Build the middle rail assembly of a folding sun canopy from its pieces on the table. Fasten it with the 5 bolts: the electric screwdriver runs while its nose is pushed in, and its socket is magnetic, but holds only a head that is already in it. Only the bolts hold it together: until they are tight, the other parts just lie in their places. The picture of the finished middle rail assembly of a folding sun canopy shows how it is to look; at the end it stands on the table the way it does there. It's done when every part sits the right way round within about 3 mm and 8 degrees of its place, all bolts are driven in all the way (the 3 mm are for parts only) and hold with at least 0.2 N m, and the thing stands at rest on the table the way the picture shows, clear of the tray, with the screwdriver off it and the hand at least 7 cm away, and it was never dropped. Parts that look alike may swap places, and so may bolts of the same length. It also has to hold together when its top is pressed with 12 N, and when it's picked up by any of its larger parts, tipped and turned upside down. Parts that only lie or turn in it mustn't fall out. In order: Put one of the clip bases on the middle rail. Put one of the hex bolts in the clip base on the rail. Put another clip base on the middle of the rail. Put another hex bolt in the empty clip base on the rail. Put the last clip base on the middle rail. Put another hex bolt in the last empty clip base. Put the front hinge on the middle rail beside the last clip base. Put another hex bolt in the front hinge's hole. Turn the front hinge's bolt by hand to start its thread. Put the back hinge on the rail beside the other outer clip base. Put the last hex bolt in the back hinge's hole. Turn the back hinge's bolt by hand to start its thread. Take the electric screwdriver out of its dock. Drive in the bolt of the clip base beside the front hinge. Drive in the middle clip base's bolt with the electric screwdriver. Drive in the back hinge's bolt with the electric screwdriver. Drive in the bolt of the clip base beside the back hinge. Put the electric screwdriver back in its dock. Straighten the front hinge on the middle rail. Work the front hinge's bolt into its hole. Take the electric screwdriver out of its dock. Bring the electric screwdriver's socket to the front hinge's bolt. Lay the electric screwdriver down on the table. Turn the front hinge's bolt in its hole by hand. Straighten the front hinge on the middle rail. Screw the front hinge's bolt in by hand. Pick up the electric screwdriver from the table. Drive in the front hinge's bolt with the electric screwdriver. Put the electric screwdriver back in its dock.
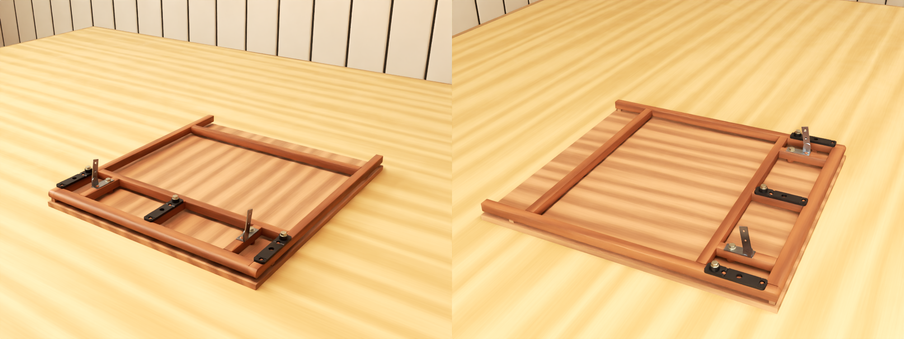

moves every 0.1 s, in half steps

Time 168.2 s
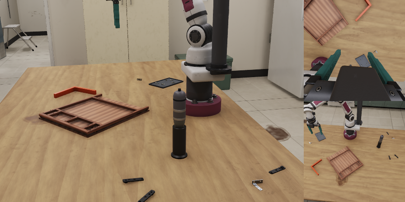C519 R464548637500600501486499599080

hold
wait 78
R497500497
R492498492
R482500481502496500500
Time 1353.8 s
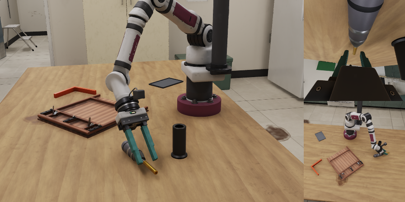C519 R497615460533571438588500548034

R500506500
R500510498
R500512498
R502514498
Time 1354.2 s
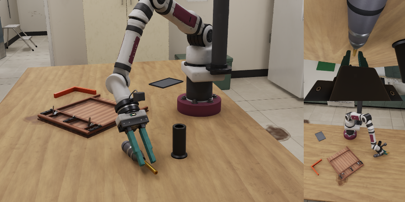C519 R497617460534571438588500548022

R502514500500502500500
R500514500
R500512500
R500508500
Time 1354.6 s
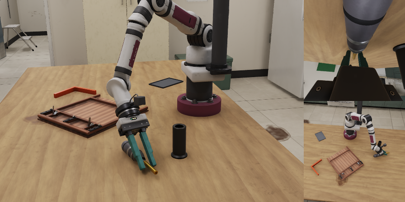C519 R497620460533571438588500548022

R502506500
hold
hold
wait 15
R500500500500500500478
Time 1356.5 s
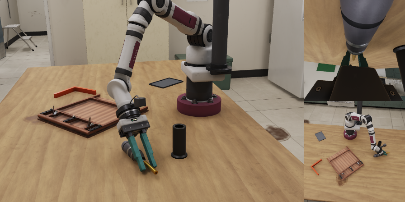C519 R497621460533571438588500547022

hold
hold
hold
hold
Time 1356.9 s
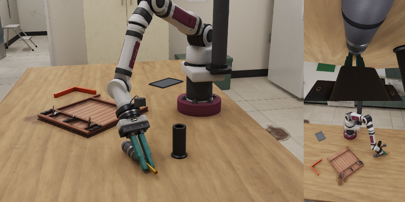C519 R497621460533571438588501548009

hold
hold
hold
hold
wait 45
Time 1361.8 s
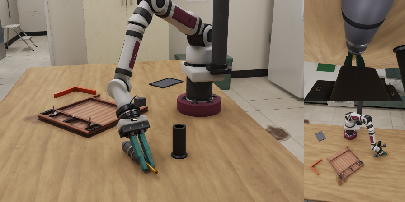C519 R497621460533571438588500547010

R500498500502500500500
hold
R498496500504500501500
hold
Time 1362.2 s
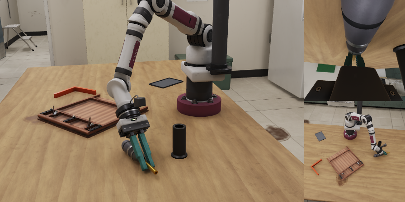C519 R497620460533572439588500547010

R500494500505500503500
R500494502507500506500
R500494502509500506500
R500494500509500504500
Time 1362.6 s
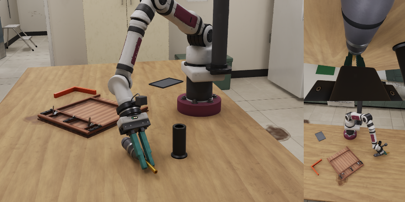C519 R497619460531575442588500547010

R500494500511500505500
R500494502509500506500
R500494502507500506500
R500494502507500504500
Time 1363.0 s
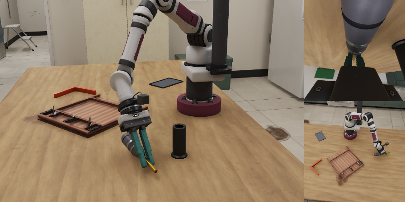C519 R497618460528579446588501547010

hold
hold
hold
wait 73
R500496500503500503500
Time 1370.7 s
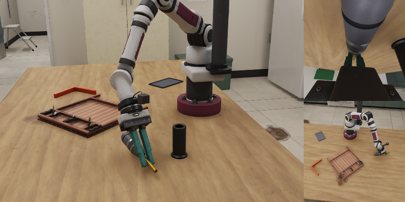C519 R497618460528580447588500547010

R500492500505500503500
R502486498511500505500
R502482498517500508500
R500476500520498511500
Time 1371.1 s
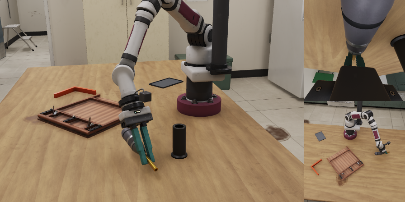C519 R497616460525585453588500547010

R497474503520498513500
R492472508517498514500
R484472517513498515500
R474474531507494516500
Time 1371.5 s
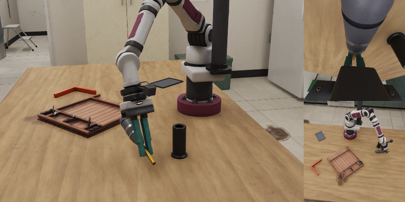C519 R496610462517591463587503549010

R463476545500492516500
R455478555496490518500
R449480560494488519500
R449482562493488521500
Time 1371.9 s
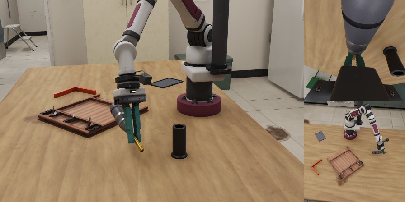C519 R487605472509592461583516554010

R449482562493488523500
R447484562495488523500
R447484562497488524500
R447486562497490524500
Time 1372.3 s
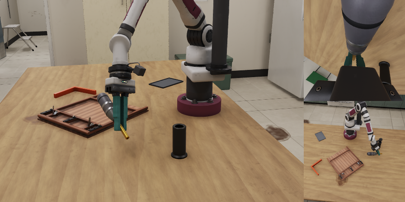C519 R476602484498590456574531560010

R448486564499490524500
R448488566501488525500
R448488566501488525500
R446490566502490527500
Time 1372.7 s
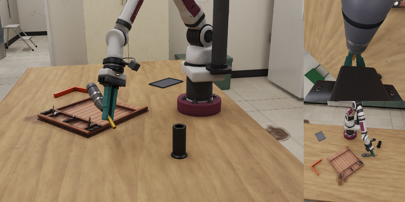C519 R466599497487588453562544565010

R448492568504490528500
R448492568506490526500
R448492568506492526500
R448494568508492527500
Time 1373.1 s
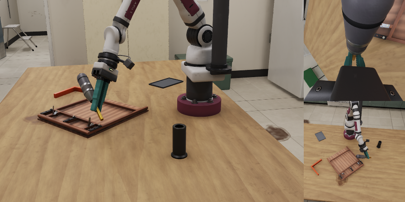C519 R455597511475585454549552570010

R448494566508492527500
R446494566510492527500
R444494567512492527500
R443494569514492528500
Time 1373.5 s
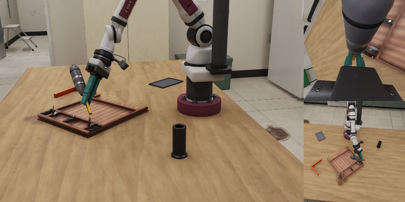C519 R444596524463582457534556576010

R445494570515492526500
R445494570517494526500
R446496568519494527500
R448496568519494525500
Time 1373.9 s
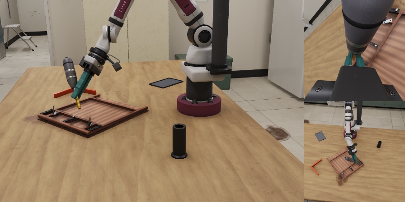C519 R434596538451579462520552583010

R447494570521494525500
R445496570521496523500
R446498568523496524500
R446500568524496522500
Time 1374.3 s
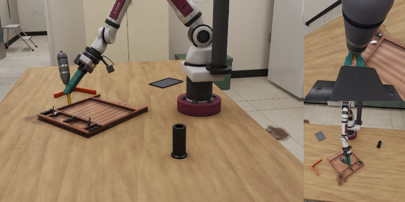C519 R423596551441575470508543590010

R445500570526496520500
R448502568524496520500
R451504563523498517500
R462510549519500515500
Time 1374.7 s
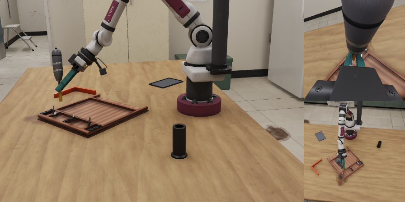C519 R413597564432571479500528596010

R474518533514500509500
R486522517509500506500
R495522505
R498516500
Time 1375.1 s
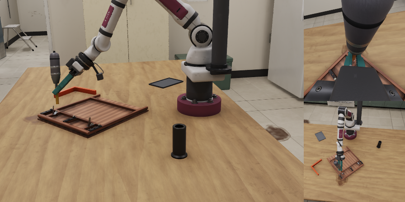C519 R409601568429569483498522598010

R498510498
R500506498
hold
hold
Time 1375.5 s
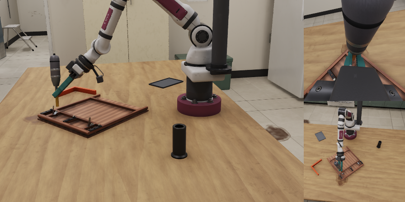C519 R409603568429569483498522598010

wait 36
R498500502
R496504501498500500500
R496506501
R496506501
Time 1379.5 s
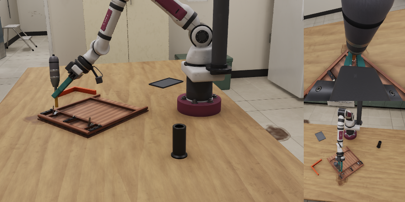C519 R408604568430569483498523597010

R498506500500500502500
R498504500
R500504500
R500504500
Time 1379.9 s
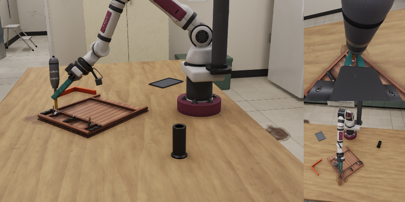C519 R408605568429568482498523597010

R500502498
R500500498
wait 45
R500500500
hold
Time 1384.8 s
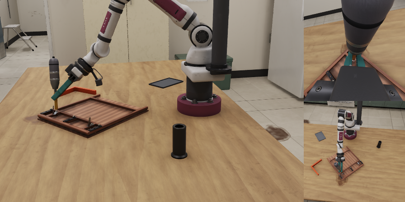C519 R408606568429568482498523597010

R502500498
R502500498
hold
R500500500
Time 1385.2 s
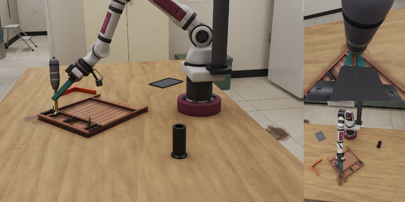C519 R408606567429568482498523597010

R500502500
hold
hold
R500500500
R500502500500500498500
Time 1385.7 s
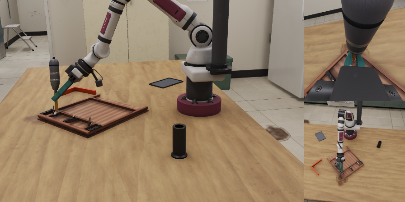C519 R408606567429568483498523597010

hold
R500502500500500500500
hold
hold
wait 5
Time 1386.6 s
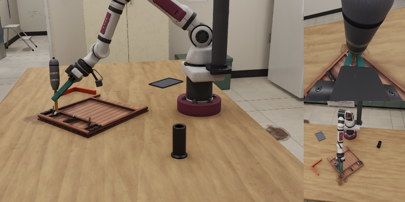C519 R408606567429568482498523597010

hold
hold
hold
hold
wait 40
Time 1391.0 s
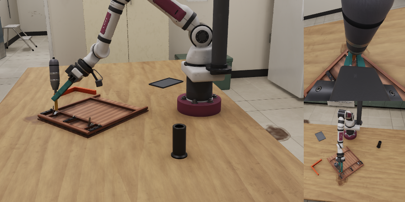C519 R408606567429568482498523597010

R500502498500496500500
R500502498500492500500
R500502500500490500500
R500502500502490500500
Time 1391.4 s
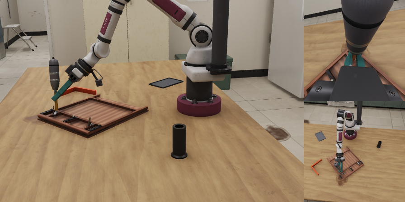C519 R408606567430568479493524597010

R500500500502490502500
R500500500502490502500
R500500500500492502500
R500500500500492502500
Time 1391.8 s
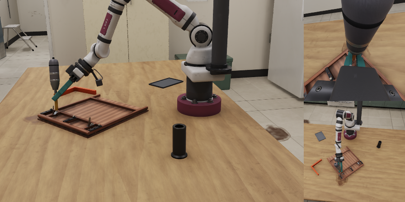C519 R408606567430567474487523596010

R500500498502490502500
R500500498502490502500
R500502500
hold
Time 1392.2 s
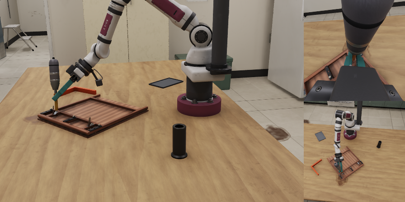C519 R408606567431566471481523596010

hold
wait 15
R500502498500498500500
R498502498500494500500
R498502498500492500500
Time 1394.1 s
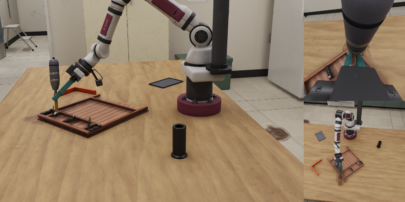C519 R408606567431566470480523595010

R500500498500490502500
R500500498502490502500
R500502498502490502500
R500500500500490502500
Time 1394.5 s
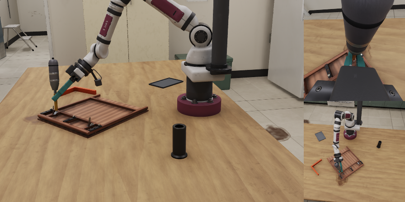C519 R408606567432565465473522594010

R502500500500492502500
R500500500502492500500
R500500500502490500500
R502500500502492502500
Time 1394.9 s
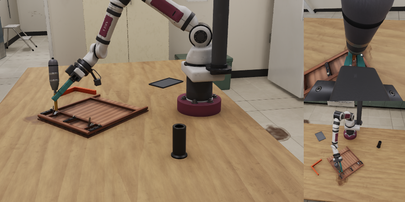C519 R408606567435564460466522591010

R502500500502496502500
hold
hold
hold
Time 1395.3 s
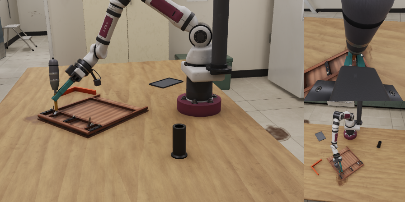C519 R408606567434563459464522591010

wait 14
R502502500502498500500
R502502500502494500500
R502502500502492500500
R502502500502490500500
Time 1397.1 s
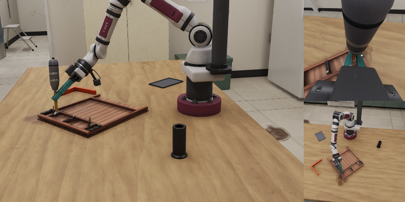C519 R408606566435563456460521589010

R502502500502490500500
R502500500502490500500
R502500500502492502500
R502500500502492502500
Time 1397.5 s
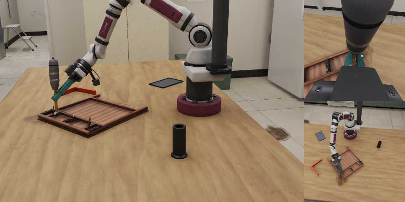C519 R408606566437562452454520586010

R502500500502490502500
R502502500502490500500
R502502500500492500500
hold
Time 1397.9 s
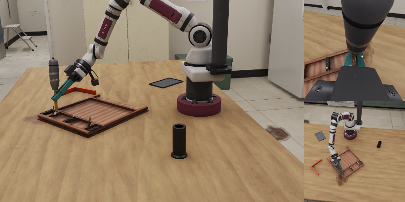C519 R408606566440561448448520583010

hold
hold
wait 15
R502502500502498500500
R502502500502494500500
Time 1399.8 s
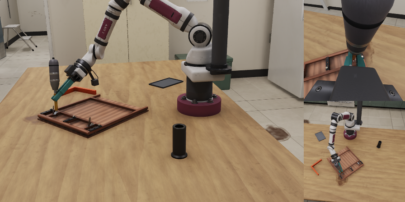C519 R408606566440560447447520583010

R502502500502490500500
R502502500504490501500
R502502500504492501500
R502502500502492500500
